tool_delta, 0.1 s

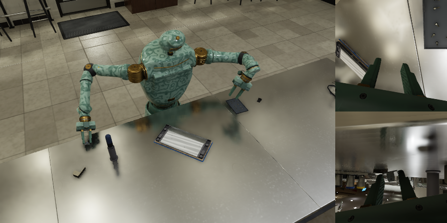R -514 1152 974, 16 51 -85, 91 27 33, 28. L 406 1037 1247, -46 86 -21, 89 44 -14, 40. Base. Camera 1192, -2 68 73, 100 2 0

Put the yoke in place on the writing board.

R500499500515500527498 L500500500
